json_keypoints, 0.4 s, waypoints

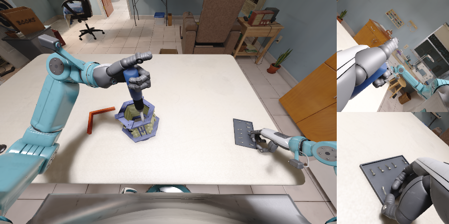R 344 -402 9, -4 15 -99, 97 23 0, 4, tips 18 33 107, 18 61 108, 7 44 74. L 348 60 346, -77 -63 -1, -63 77 10, 0, tips 67 -94 79, 21 -45 80, 5 -41 77. Base. Head 0 55. Camera 166 0 526, 57 0 -82, 0 -100 0
{"right": {"points": [348.6, -420.2, 127.6, 332.5, -404.8, 9.1, 355.9, -399.2, 9.1], "thumb": [18.1, 33.0, 106.8], "index": [18.2, 60.6, 107.9], "middle": [6.5, 43.5, 74.0]}, "left": {"points": [441.0, 135.4, 347.7, 341.8, 67.2, 346.9, 354.4, 51.8, 345.0], "thumb": [66.5, -94.0, 79.3], "index": [21.5, -44.8, 79.8], "middle": [4.8, -41.1, 77.4]}, "base": [0.0, 0.0, 0.000], "head": [0.002, 0.961]}

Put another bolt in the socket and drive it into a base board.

{"right": {"points": [348.9, -420.4, 127.2, 332.7, -405.0, 8.7, 356.1, -399.4, 8.6], "index": [18.4, 60.5, 108.1], "middle": [6.5, 43.6, 74.2]}, "left": {"points": [475.0, 74.3, 341.5, 375.3, 6.8, 338.9, 387.0, -7.2, 330.7], "thumb": [64.6, -95.5, 79.3], "index": [21.5, -45.0, 75.2], "middle": [4.7, -42.2, 72.4]}}
